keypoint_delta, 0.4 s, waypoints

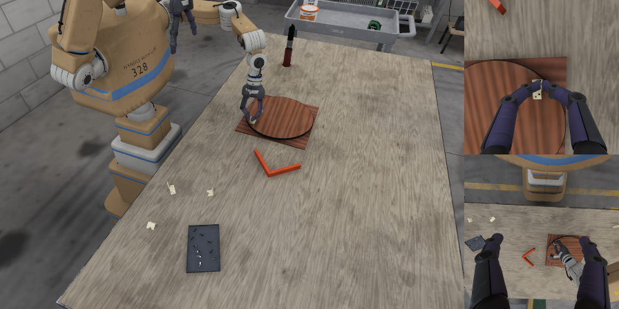R -155 436 960, 0 100 0, 36 0 93, 126, tips 0 -74 146, 0 74 147. L 84 775 975, -5 97 -24, -93 5 37, 0, tips 0 7 145, 0 -6 146. Base. Camera 824, 1 71 70, 100 -1 0

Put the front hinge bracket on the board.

R500500501501501499501500499 L499508499496500502505499499t500491496i500513493
